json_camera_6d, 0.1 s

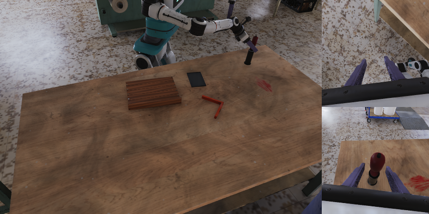R 631 -410 1557, 72 45 53, 8 70 -71, 70. L 542 -722 1806, -1 71 70, -39 65 -66, 60. Base. Camera 1693, 0 -71 -70
{"right": {"position": [0.631, -0.410, 1.557], "rotation": [0.689, -0.551, -0.470, 0.082, 0.704, -0.705], "gripper": 0.070}, "left": {"position": [0.542, -0.722, 1.806], "rotation": [0.922, 0.275, -0.272, -0.387, 0.646, -0.658], "gripper": 0.060}, "base": [0.000, 0.000, 0.000]}

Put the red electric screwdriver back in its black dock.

{"right": {"position": [0.626, -0.414, 1.552], "rotation": [0.689, -0.551, -0.470, 0.083, 0.705, -0.705], "gripper": 0.070}, "left": {"position": [0.542, -0.722, 1.806], "rotation": [0.922, 0.275, -0.272, -0.387, 0.646, -0.658], "gripper": 0.060}, "base": [0.000, 0.000, 0.000]}
